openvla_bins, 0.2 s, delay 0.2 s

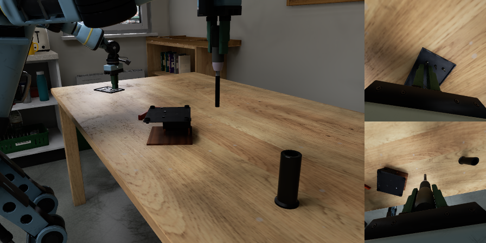R 85 -175 737, 2 95 31, 49 26 -83, 35. L -366 -191 1683, 2 95 31, -41 29 -87, 9. Base. Camera 356, -2 -95 -31

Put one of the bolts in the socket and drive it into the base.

128 128 128 128 128 128 0 128 131 129 128 128 128 22 128 128 128
